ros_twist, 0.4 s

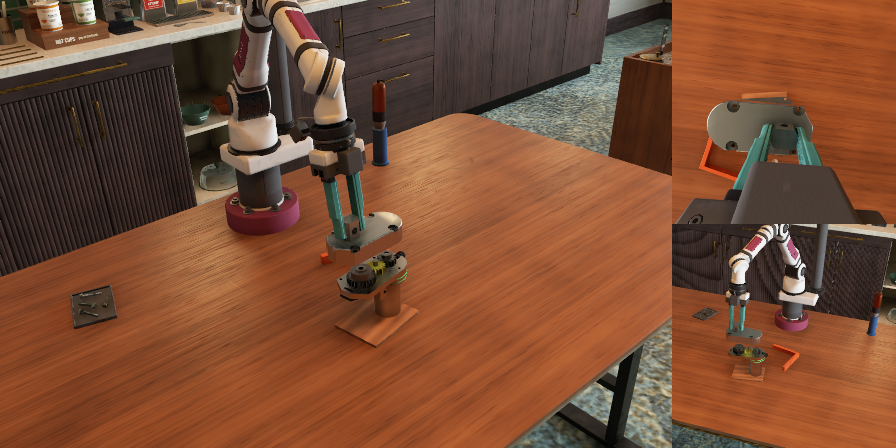R 474 -112 214, 15 2 -99, 4 -100 -1, 30. Camera 1208 -676 737, -70 52 -49, 61 79 -5

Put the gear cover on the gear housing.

twist: {linear: {x: 0.012, y: 0.026, z: -0.051}, angular: {x: -0.01, y: -0.04, z: 0.29}}
gripper: {position: 0.000}
